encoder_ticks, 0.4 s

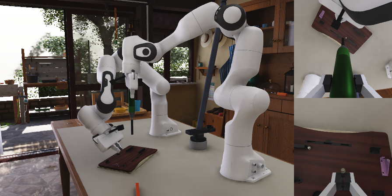R joints -15 47 44 117 20 47 53, 476 -11 62, -53 54 -66, 71 71 0, 2. L joints -2 -11 47 127 9 60 26, 403 -10 332, 1 0 -100, -25 -97 0, 33. Camera 863 1145 487, -42 -90 -14, -90 43 -1
1880,2583,2550,3381,2275,2586,2651,2,2031,1921,2581,3497,2149,2732,2341,33

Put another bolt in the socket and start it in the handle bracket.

1798,2639,2603,3383,2344,2691,2593,0,2017,1943,2571,3471,2132,2744,2334,0
